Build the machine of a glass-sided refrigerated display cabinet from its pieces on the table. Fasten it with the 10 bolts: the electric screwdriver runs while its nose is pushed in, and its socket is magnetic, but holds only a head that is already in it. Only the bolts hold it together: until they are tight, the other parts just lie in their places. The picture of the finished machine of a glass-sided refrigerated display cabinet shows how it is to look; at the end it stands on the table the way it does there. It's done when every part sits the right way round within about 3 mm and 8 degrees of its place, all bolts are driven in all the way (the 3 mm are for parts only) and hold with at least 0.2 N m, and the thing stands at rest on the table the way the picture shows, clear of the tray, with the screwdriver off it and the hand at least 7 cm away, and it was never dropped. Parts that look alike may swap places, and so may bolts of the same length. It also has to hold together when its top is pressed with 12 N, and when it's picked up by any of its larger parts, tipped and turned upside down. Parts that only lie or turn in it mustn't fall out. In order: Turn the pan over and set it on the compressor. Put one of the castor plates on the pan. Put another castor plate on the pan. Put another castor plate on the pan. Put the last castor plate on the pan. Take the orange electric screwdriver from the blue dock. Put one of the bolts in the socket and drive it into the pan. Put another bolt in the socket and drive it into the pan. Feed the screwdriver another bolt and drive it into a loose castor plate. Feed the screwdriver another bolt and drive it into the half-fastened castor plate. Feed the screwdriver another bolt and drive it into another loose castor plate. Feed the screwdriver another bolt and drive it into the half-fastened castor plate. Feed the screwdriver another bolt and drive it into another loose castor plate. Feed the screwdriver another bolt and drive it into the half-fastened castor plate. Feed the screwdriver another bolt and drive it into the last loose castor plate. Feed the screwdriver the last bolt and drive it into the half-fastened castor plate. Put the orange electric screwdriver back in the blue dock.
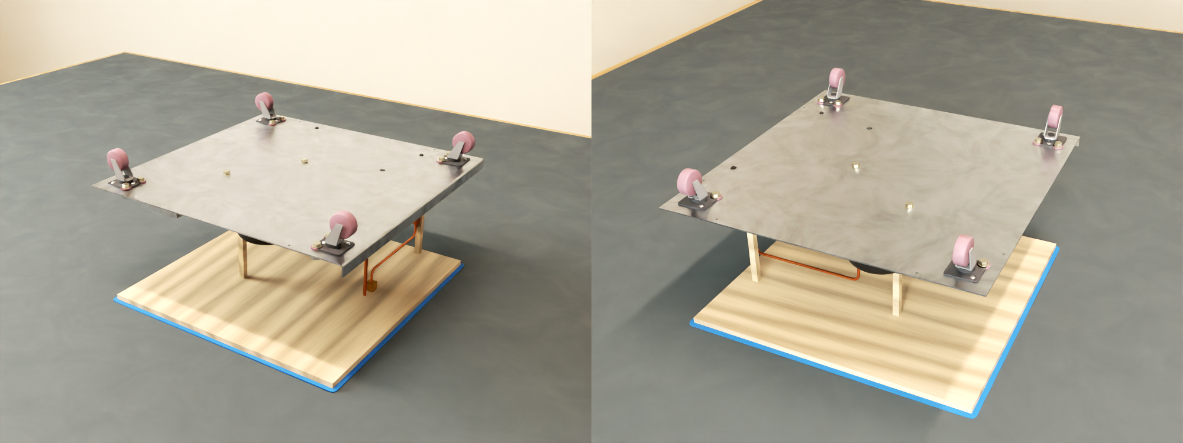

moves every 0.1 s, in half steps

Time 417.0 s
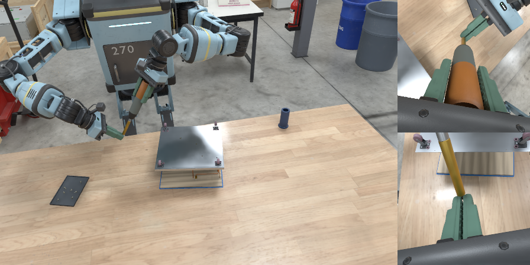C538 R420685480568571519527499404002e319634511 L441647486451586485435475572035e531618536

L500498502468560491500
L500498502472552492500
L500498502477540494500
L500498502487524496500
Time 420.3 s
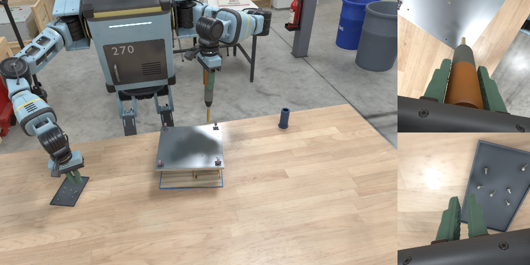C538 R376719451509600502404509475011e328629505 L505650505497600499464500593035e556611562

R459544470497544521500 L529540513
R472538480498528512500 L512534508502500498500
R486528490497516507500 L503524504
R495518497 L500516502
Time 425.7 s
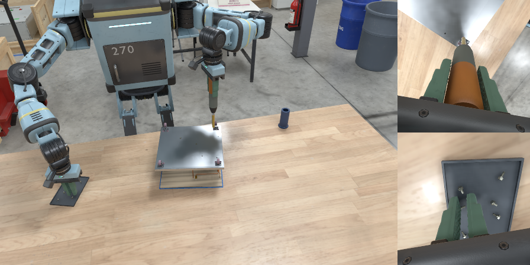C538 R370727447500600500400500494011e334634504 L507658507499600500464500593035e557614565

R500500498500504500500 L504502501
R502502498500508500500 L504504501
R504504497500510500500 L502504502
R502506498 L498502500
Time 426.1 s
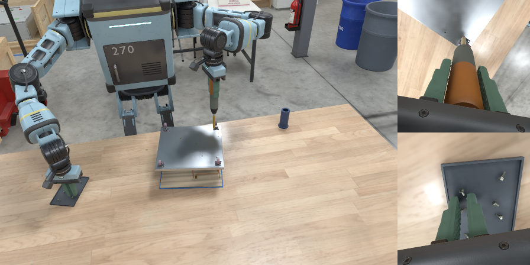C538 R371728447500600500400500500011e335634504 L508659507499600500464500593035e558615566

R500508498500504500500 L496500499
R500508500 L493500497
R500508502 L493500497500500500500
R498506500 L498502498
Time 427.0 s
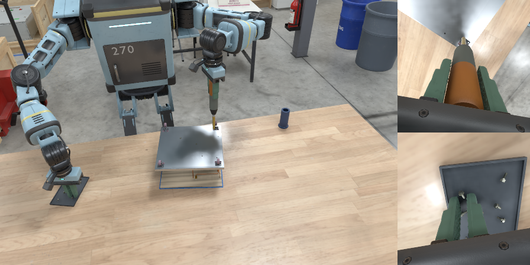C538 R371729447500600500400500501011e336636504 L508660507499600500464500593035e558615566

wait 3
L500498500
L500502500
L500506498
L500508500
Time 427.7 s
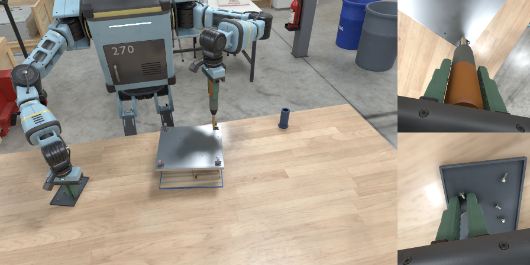C538 R371729447500600500400500501011e336636504 L508660507499600500464500593035e558615566

R500502500500500500489 L500512500e500498500
L500512500
hold
L500510498
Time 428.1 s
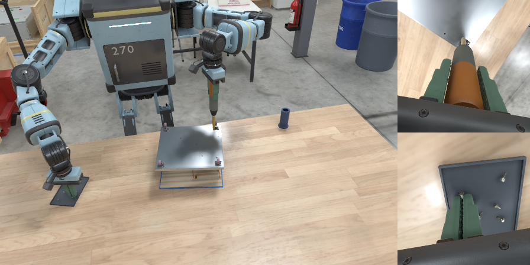C538 R371729447500600500400500501002e336636504 L508661507500600500464500593035e558615566

hold
hold
hold
L500510500
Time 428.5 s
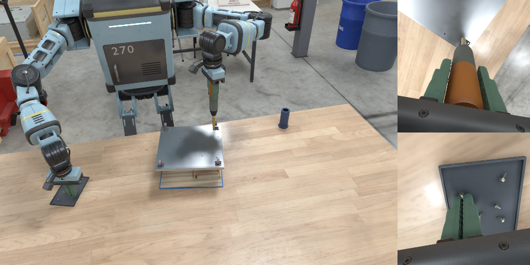C538 R371729447500600500400500501002e336636504 L508661507500600500464500593035e557615565

hold
R502500498
R502494498
R502484498 L500510500
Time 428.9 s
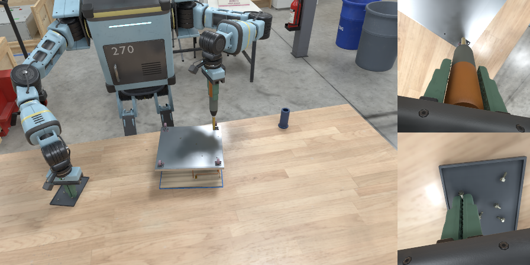C538 R371729447500600500400500501002e336635504 L508661507500600500464500593035e557615565

R500474498 L502510500
R500470500
R502468498
R502474498 L500510500
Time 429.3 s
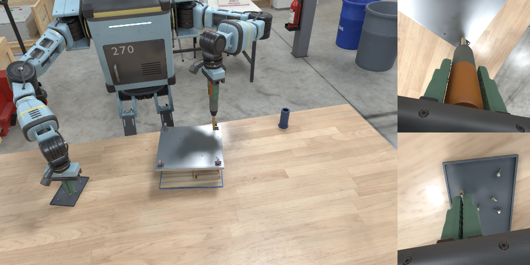C538 R371723447500600500400500501002e334632504 L508661507500600500464500593035e558615566

R500482498
Re502488498
R500498500
L502510498
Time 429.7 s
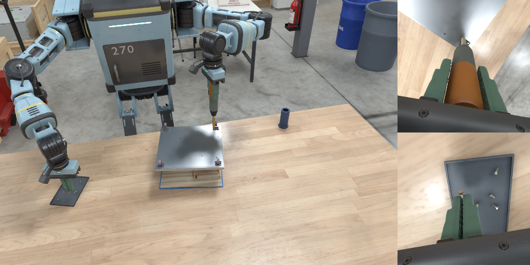C538 R371721447500600500400500501002e333629503 L508661507500600500464500593035e558615566

hold
hold
L500510500
hold
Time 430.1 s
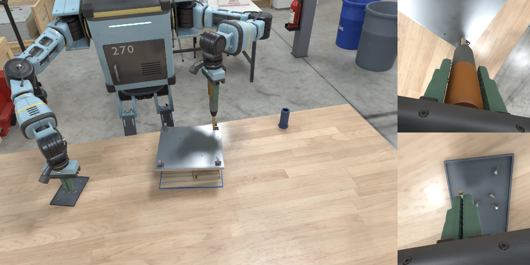C538 R371721447500600500400500501002e333629503 L508662507500600500464499593035e557615565

hold
hold
L500510500
hold
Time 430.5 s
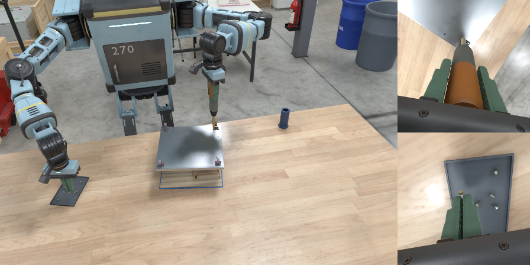C538 R371721447500600500400500501002e333629503 L508662507500600500464500593035e557615565

hold
hold
L500510500
hold
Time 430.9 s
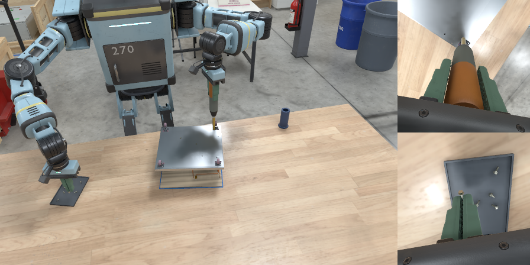C538 R371721447500600500400500501002e333629503 L508662507500600500463500593035e558615566

hold
hold
hold
hold
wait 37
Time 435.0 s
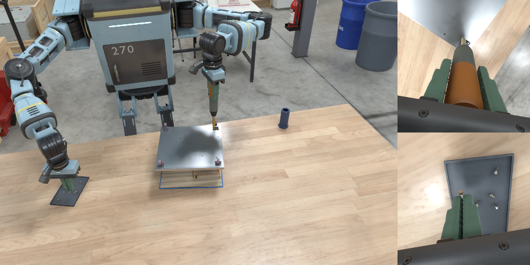C538 R371721447500600500400500501002e333629503 L508662507500600500464500593035e557615566

R504498501502494500500 L500508500
R511494506501488496500 L500504500
R525486514502476489500 L500494498
R540476524503460483500 L500484498
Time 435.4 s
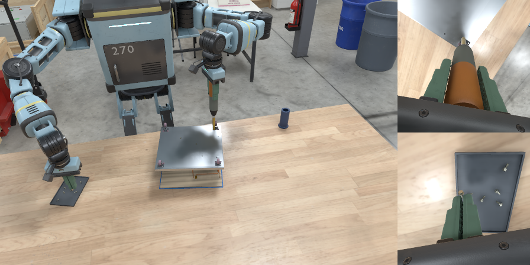C538 R374719449505600502401506487002e332629504 L508661507500600500464499593035e557615565

R552468532500448478500 L498470498
R557462539499438472500 L498448498
R560460545497434468500 L488442498498500502500
R562462544493434469500 L472444492499500506500
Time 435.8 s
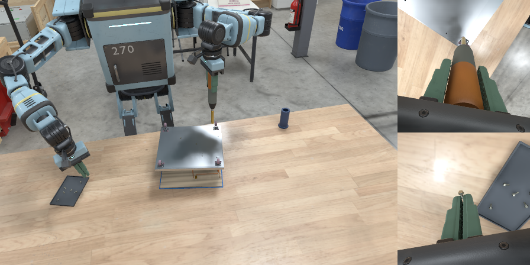C538 R387710457524597506420523444002e326627506 L506651506498600500464500593035e557612564

R566460544488434467500 L448452482498500511500
R568456543486436466500 L427464474495500517500
R564456544484436464500 L408476469493500521500e470494456
R562458544480438465500 L395486467492500524500
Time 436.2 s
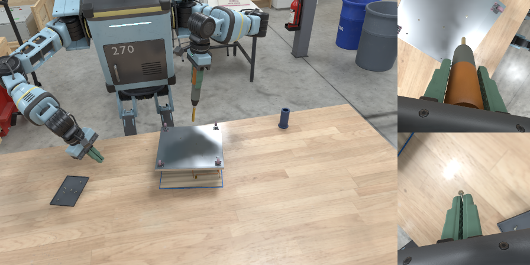C538 R402701467543589512463529412002e322628508 L489644501485599496464498593035e552610556

R562458542478440463500 L391490466492500526500
R562460542475442462500 L393494465492500528500
R560458541471448462500 L392496463492500528500
R555462537472454466500 L392498463492500526500e458512454
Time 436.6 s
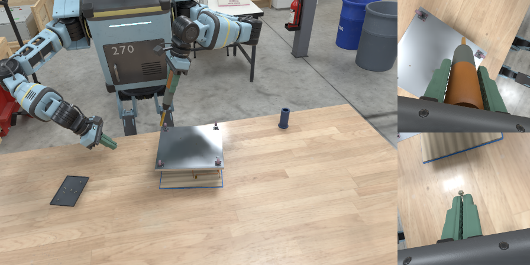C538 R415691475560578516508514401002e320632510 L466643493466594491465496593035e543612546

R546466531475462472500e498510502 L397498468492500524500
R534474523482474479500 L407500475493500521500
R521480515490486488500 L428502480495500517500
R510492509497494494500 L453512486498500511500
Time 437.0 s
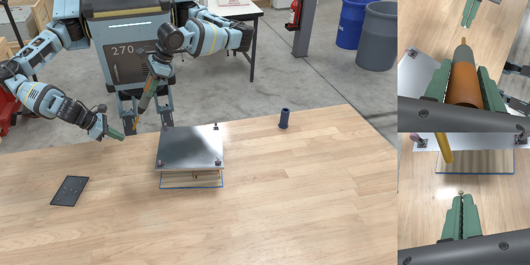C538 R421686480567572518526500403002e320634510 L447644488454588487465495594035e535615538

R505494503 L474512490497500507500
R502496502 L489508496
L496504499
hold
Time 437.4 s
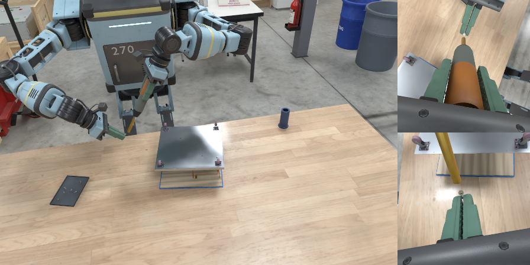C538 R421686480568571518526500403002e320633510 L445646487452587486465496594035e533617537

hold
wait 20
L498498500
L491500497
L487500494
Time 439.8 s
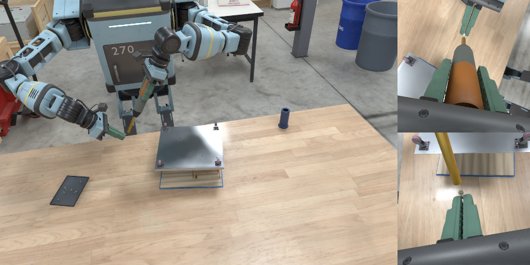C538 R421686480568571518526500403002e320633510 L444646487452587486465496594035e532617536

L487502494
R500498500 L491502495
L496502499
L498500500
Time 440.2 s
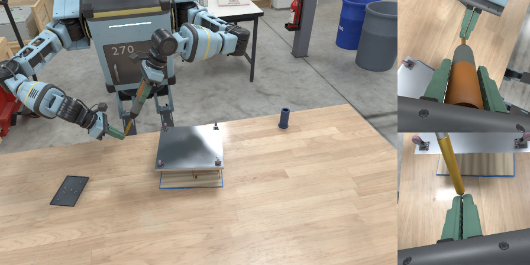C538 R421686480568571518526500403002e320633510 L442647486452587487465496594035e531617535

L499500504
L497498505
L496496501
L497496494
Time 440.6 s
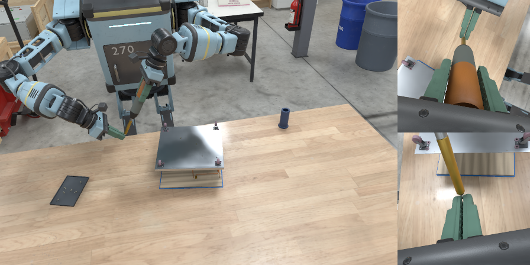C538 R421686480567572518526500404002e320633510 L442647486453587486465496594035e530617535

L501498494
L504500497501496504500
L505502503505490503500
L503500506511480504500
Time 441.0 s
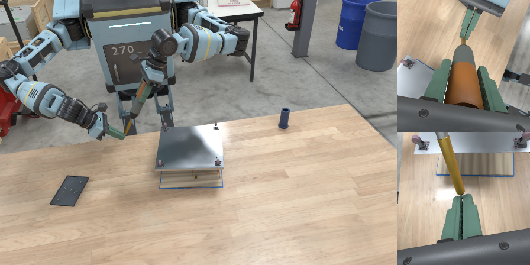C538 R421686480567572518526500403002e320633510 L442647485452587487463493592035e531618535

L499500504521462507500
L496498501530448507500
L495496497532444509500
L499496496534442511500
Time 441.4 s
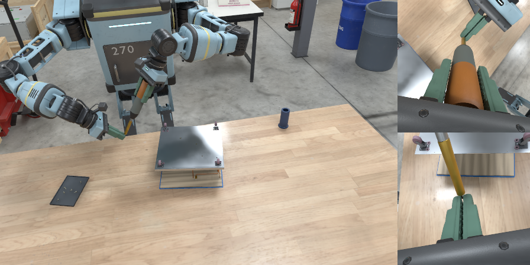C538 R421685480568571519526500404002e320633510 L442647485453587486434475571035e530617535

L501498496534440511500
L504500499534440511500
L504498499534440511500
L502498502534440511500
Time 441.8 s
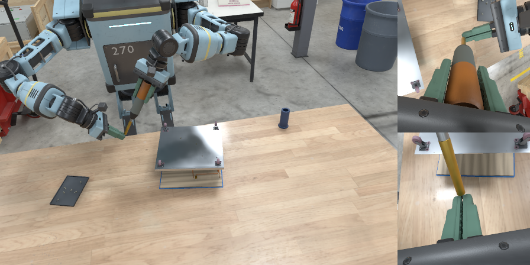C538 R421685480568571518526500403002e320633510 L443647485452587487414456527035e531617535

L502498502534440511500
L500498500534440511500e502490502
L500498500534442511500
L500498502532446509500
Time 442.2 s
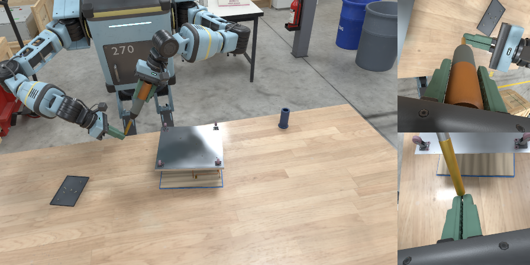C538 R421685480568571518526500403002e320633510 L443647485452587488417450476035e531615535

L502500502526454508500
L502498502519468507500
hold
hold
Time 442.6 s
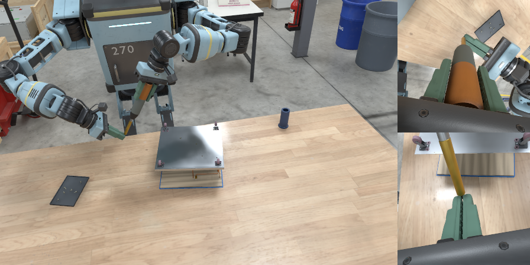C538 R421685480568571519526500404001e320633510 L443648485451586488428452450035e531615536

hold
hold
hold
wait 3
R500502500500500500514
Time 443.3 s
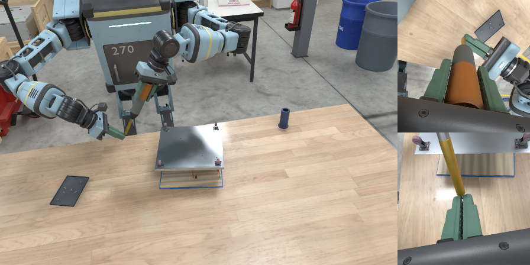C538 R421685480568571518526500403002e320633510 L443648485451586488428452450035e531615536

R500502500500500500510
hold
L500498500
hold
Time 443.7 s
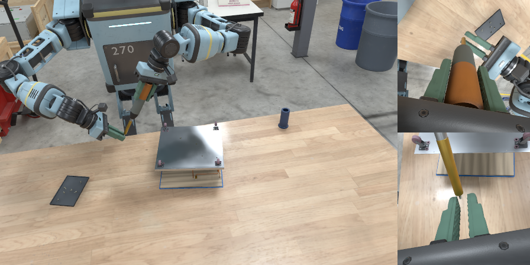C538 R421686480568571518526500403012e320634510 L443648485451586488427452450035e531615536

R498500500 L502494500500498500500
R494502499498500502500 L504490501
R485506494497498505500 L515486506500500498500
R476510490493496507500 L530484509501500496500
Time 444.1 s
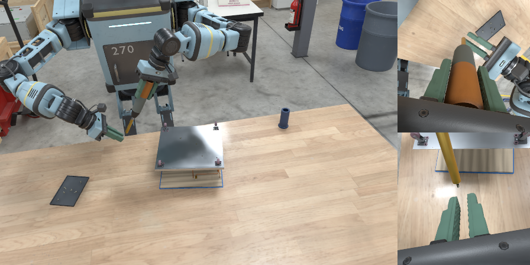C538 R419687479566573518527499404012e319633511 L445646486452587488427453450035e532614536

R463522482488494514500 L551486516503500491500
R449532474481492521503 L571490523504500487500
R438542466476488528500 L590494528503500483500
R431548463473486533496 L598498530505500479500
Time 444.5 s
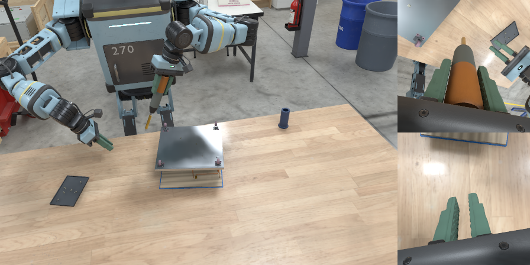C538 R407694473551585511535491407014e318631511 L462644491462592490423463449035e540612542

R427552462472484537500 L603502532506500477500
R424550460472484539500e505480493 L607500531506500477500
R424548460474482541500 L609500532507500479500
R425544462476482540500 L610500536507500479500
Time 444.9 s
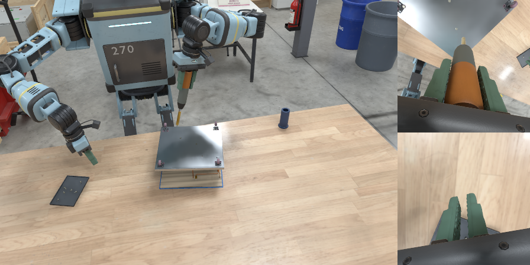C538 R393704465527596499548485414011e319628510 L482645496477597494418477447035e549609552

R427546464478482540500 L606502537506500477500e537486551
R426544460478482540500 L601502534506500477500
R424546460481482542500 L592510529507500479500
R426544460481482542500 L581516523505500483500
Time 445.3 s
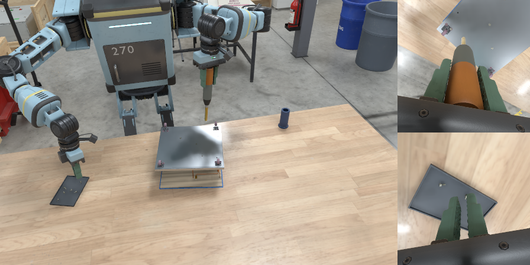C538 R375715456495598483565491425011e322628508 L506647504495600499416495447035e556607562

R436544468486484539500 L560528516504500487500
R447542476489488532500 L537538512503500491500
R463536484491492522500 L518538509
R478530491496494511500 L505532505
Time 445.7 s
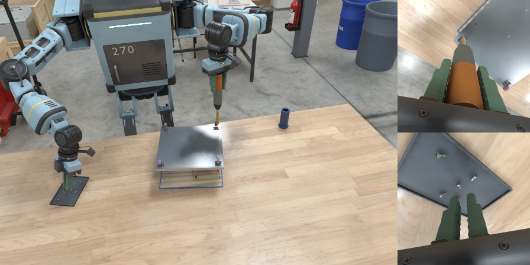C538 R365722451478594476572499431011e326631506 L513654506500600500415500447035e559610567

R491522495499498504500 L500522502
R498516500 L500512502
L500504502
hold
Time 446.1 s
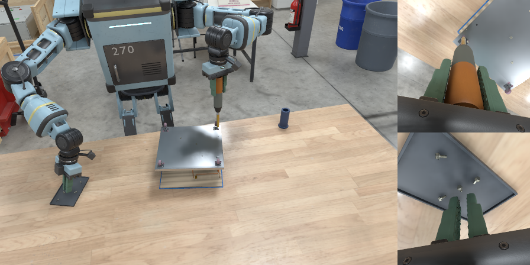C538 R364726451476594475573500431011e327633506 L513657507499600500415500447035e559612568

hold
hold
R500502500
hold
hold
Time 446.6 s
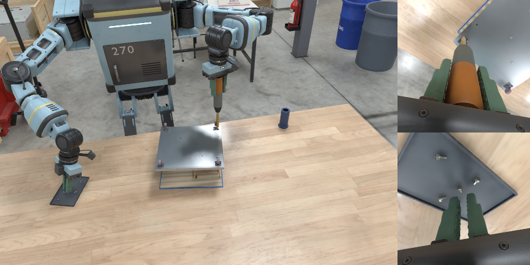C538 R364726451476594475573500431011e327633506 L513657507499600500415500447035e559612568

hold
hold
hold
hold
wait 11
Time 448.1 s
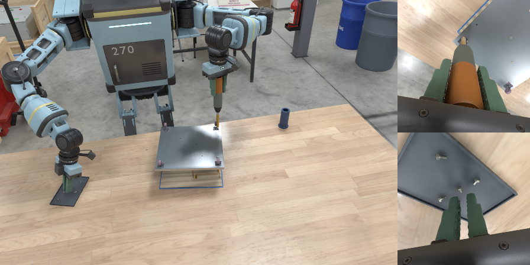C538 R364726451476594475573500431011e327633506 L513657507499600500415500447035e559612568

hold
hold
hold
hold
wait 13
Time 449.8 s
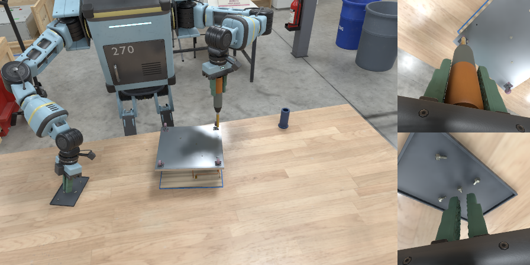C538 R364726451476594475573500431011e327633506 L513657507499600500415500447035e559612568

hold
hold
hold
hold
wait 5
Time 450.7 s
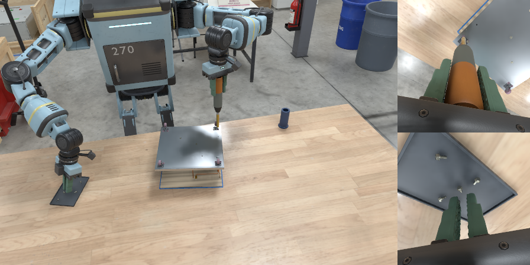C538 R364726451476594475573500431011e327633506 L513657507499600500415500447035e559612568

hold
hold
hold
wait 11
L498500500
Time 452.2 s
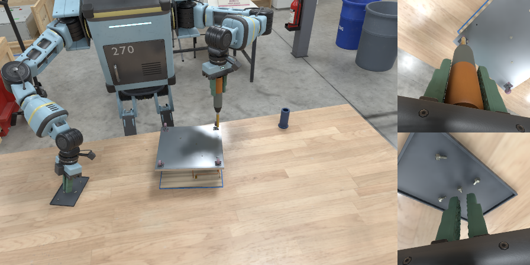C538 R364726451476594475573500431011e327633506 L513657507499600500415500447035e559612568

L498502500
R500502502 L500504500
R500504502 L500504500
R500506500 L502504500
